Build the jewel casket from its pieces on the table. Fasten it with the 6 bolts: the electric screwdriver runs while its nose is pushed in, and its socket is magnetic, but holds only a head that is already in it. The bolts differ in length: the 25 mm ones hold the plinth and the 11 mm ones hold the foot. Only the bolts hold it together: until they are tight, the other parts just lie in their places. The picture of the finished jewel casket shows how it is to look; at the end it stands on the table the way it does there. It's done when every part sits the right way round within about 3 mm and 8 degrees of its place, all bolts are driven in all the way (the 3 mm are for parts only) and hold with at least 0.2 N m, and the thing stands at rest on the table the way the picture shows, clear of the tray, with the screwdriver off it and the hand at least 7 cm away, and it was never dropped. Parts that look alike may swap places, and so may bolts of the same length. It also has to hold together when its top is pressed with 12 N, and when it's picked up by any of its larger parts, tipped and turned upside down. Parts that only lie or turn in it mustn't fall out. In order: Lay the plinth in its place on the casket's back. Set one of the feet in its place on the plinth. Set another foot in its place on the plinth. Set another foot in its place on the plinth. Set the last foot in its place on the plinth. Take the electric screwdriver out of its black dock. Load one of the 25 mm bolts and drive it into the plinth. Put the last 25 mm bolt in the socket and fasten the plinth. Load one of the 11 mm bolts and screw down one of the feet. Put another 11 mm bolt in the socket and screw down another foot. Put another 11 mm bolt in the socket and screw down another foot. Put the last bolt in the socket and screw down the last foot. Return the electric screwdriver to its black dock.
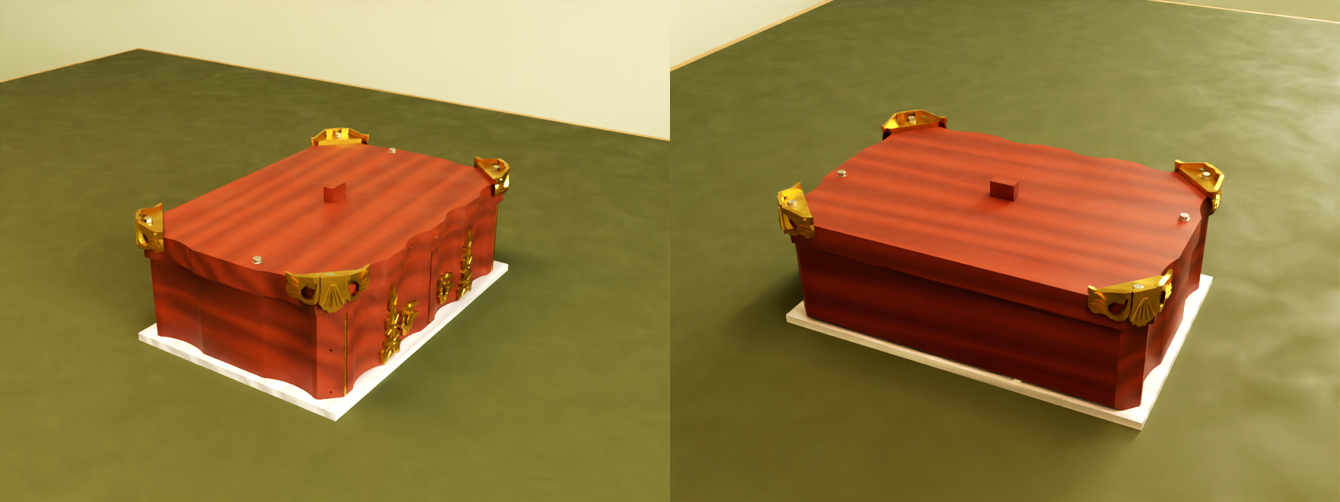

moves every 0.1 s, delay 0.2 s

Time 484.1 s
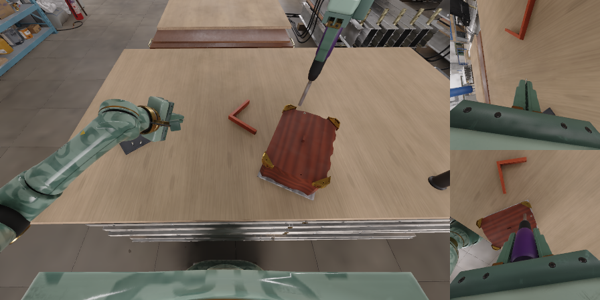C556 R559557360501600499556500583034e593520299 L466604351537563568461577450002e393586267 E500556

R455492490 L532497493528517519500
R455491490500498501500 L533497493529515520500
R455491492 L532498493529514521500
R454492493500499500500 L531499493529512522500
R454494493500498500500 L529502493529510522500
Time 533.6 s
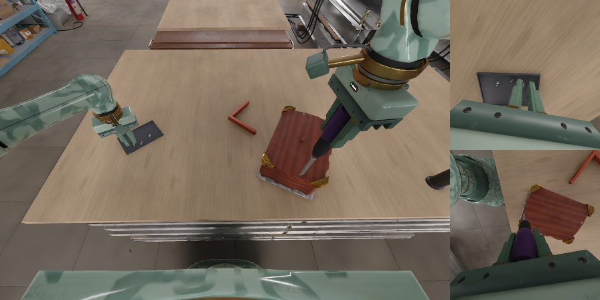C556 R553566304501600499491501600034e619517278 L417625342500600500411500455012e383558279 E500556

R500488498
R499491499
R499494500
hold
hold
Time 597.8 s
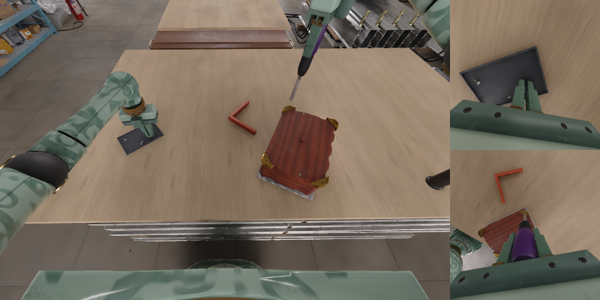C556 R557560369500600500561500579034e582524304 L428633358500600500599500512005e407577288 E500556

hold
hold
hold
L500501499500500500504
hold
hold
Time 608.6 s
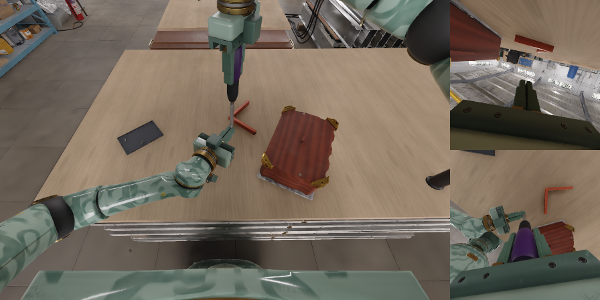C556 R505560342500600500551500586034e566519306 L506606343550514585414500551002e410595271 E500556

R499500499
R500500499
R500500499
R500500500
R500501500
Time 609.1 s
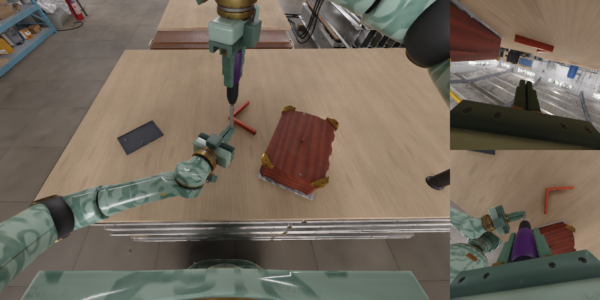C556 R505562341500600500550500586034e567520306 L506606343550514585414500551002e410595271 E500556

R500501499
R500502499
R500502499
R499503499
R499504499
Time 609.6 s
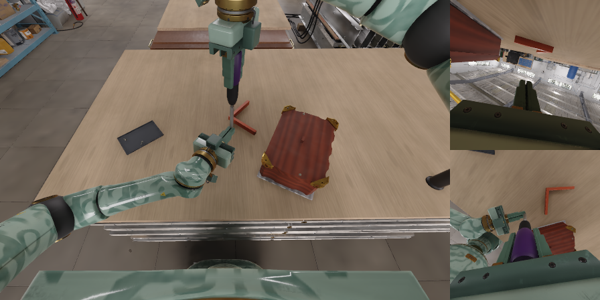C556 R505562341500600500550500586034e567521306 L506607343550515585414500551002e410595271 E500556

R500504499
R500503499500500501500
R500502499
L500498499501500499500
L500497500504500498500
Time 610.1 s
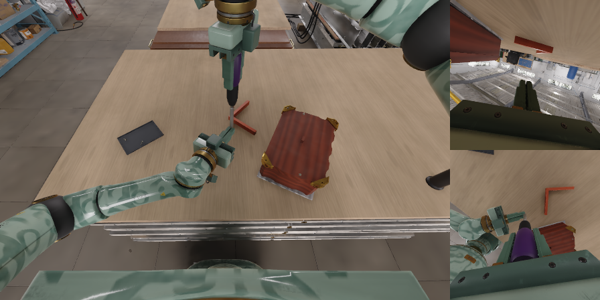C556 R505563341501600500551499586034e567521306 L506606343550515585414499551002e410595271 E500556

L501497501507500496500
L501497501509500495500
L501498499509500495500
L501498499506500497500
hold
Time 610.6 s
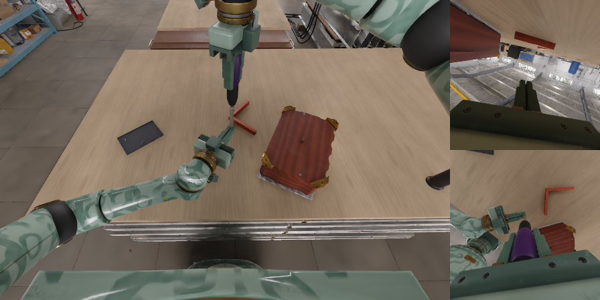C556 R505563342500600501551499586034e567521306 L506606343551505586414500551002e411597269 E500556

R499500499
R499498499
R499497499
R499496499
hold
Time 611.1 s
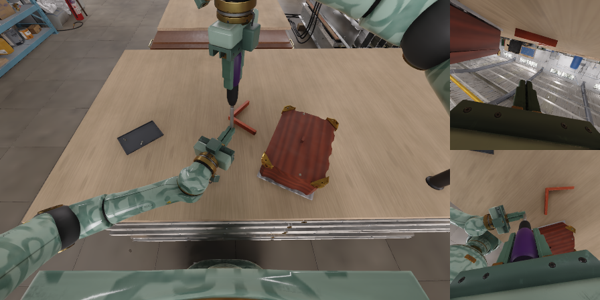C556 R505563342501600500551499586034e566521306 L506606343551500586414499551002e412598267 E500556

hold
hold
hold
hold
hold
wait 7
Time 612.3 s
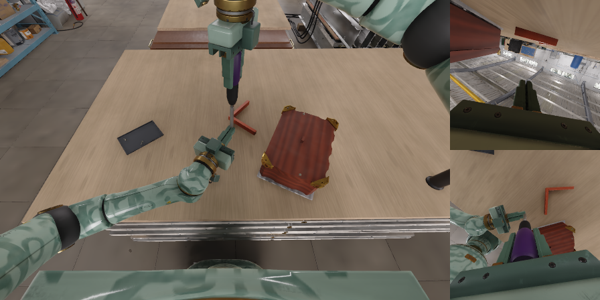C556 R505563341501600500550499586034e566520306 L506606343551499586414499551002e412598267 E500556

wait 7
L500500499500500500518
hold
hold
hold
hold
hold
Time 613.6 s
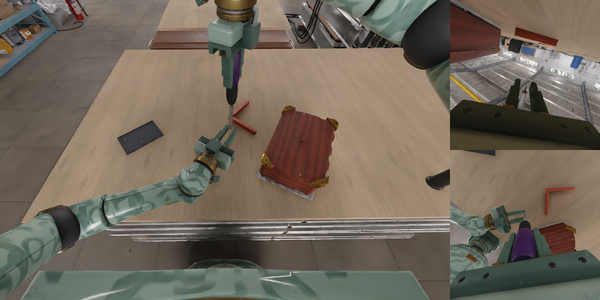C556 R505562341500600500550500586034e567520306 L506606343551500586414499551020e412599267 E500556

hold
hold
hold
hold
hold
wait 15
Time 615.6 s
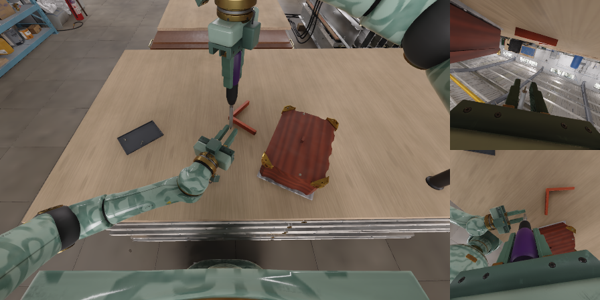C556 R505562341500600500550500586034e567521306 L506606343551500586414499551020e412599267 E500556

hold
hold
hold
hold
hold
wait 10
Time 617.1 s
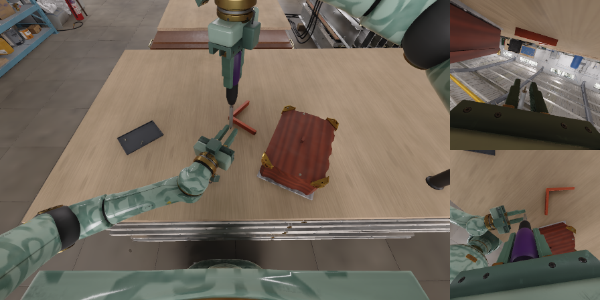C556 R505562341500600500550500586034e567521306 L506606343551500586414499551020e412599267 E500556

hold
hold
hold
hold
hold
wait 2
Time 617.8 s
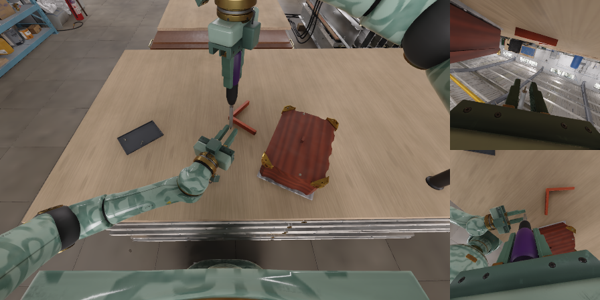C556 R505562341500600500550500586034e567521306 L506606343551500586414499551020e412599267 E500556

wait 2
L500500498500500500494
L495503490498500499500
L488505482496500496500
R500498499 L483504482488499488500
R501498498500499500500 L481501486478498480500
R508496491500494500500e511503500 L479497495473496476495
R516494482500488500500 L477492503473495475500
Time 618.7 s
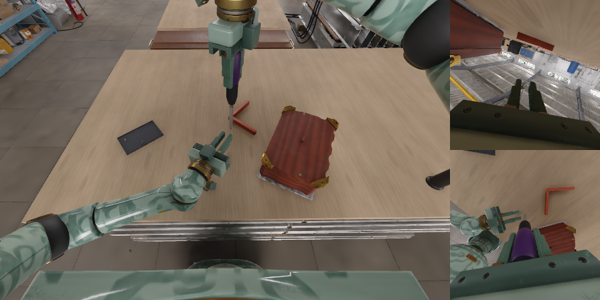C556 R505562341500600500550500586034e567521306 L502608337550503586414512550014e407599262 E500556

R524493474500483500500 L476489505473494475500e483488497
R529492469499479500500 L475489505473492475500
R529491465499477500500 L474493504473490476500
R529492465499476500500 L474498506473489477500
R527493468499478500500 L473500508474487477500
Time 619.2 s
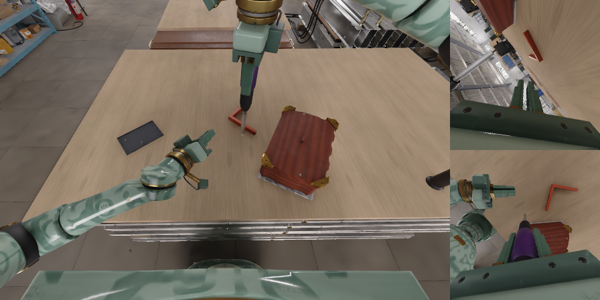C556 R515560331500600500528500596034e580521304 L488604338548525584431570519008e397595258 E500556

R524496471499480500500 L472501507474485478500
R516501480499486500500e517509494 L472503505474484478500
R508506491499492499500 L472504505475483479500
R503507497499496499500 L471504506475482479500
R500504498500498500500 L470502506476481480500
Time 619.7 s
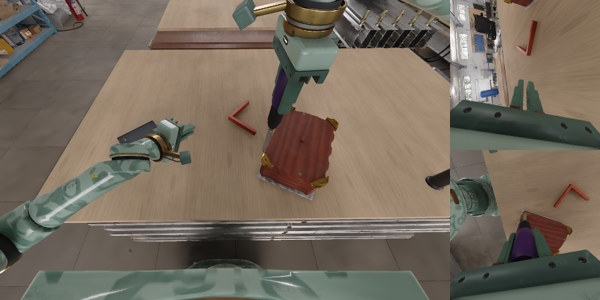C556 R528558316499600500490500600034e595523299 L473604341543546578471588464008e391591257 E500556

R500502498 L472502505476479481500
R500502499500499500500 L473502505476477482500
L473502505477476482500
L473502504478475483500
L472502503478474485500
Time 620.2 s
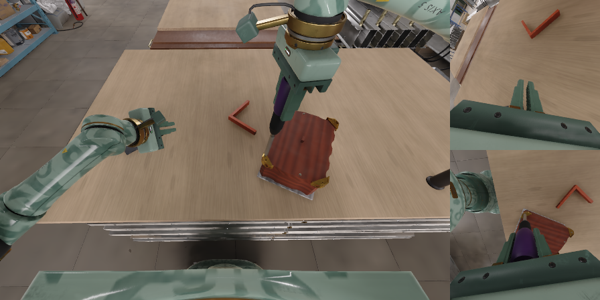C556 R529561315500600499486501599034e596526299 L457606344536565567524563426008e388588257 E500556

L471501504478473486500
L471500504480473486500
L471501504480471487500
L470501505481470489500
L470500506481469490500
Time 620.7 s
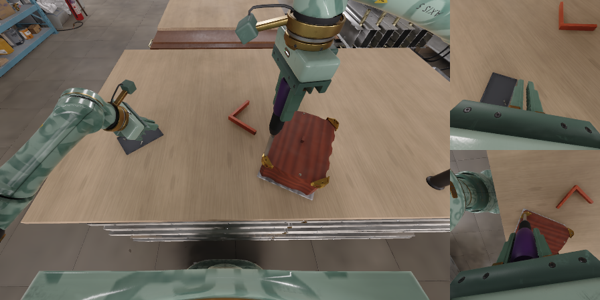C556 R529561315500600499486501599034e596526299 L441607347528580553574517435008e386583261 E500556

L471500505482469491500
L470501504482468492500
L471502503483467493500
L472503503484466494500
L473507504485466496500
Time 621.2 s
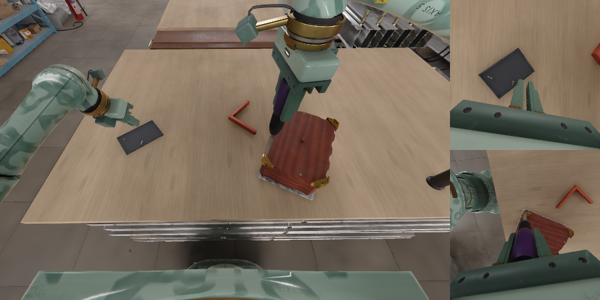C556 R529561315500600499486501599034e596526299 L425608350519592535598485488008e384576267 E500556

L474512505486466498500
L475515505486465500500
L476517504487465501500
L479517503489466502500
L481516501490468503500
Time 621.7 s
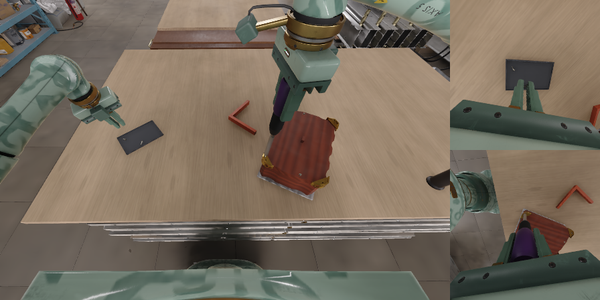C556 R529561315500600499486501599034e596526299 L408614352507599513577486562008e387570276 E500556

L489516500493476502500
L496515499496485502500
L499510498498492501500
L499505499499496501500
L500504499
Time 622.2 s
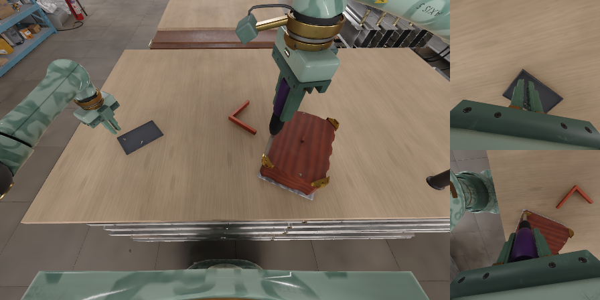C556 R529561315500600499486501599034e596526299 L402623353501600501544499590008e391570281 E500556

L500502500500499500500
L500501500
hold
hold
hold
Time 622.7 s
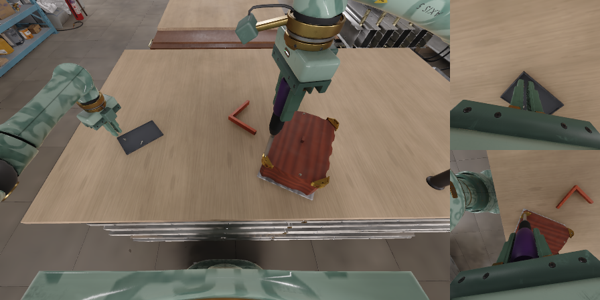C556 R529561315500600499486501599034e596526299 L401625353500600499539500592008e392570281 E500556

hold
hold
hold
hold
hold
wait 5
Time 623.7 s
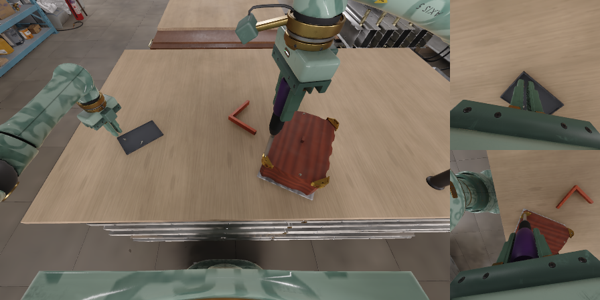C556 R529561315500600499486501599034e596526299 L401625353500600499540500592008e392571281 E500556

hold
hold
hold
hold
hold
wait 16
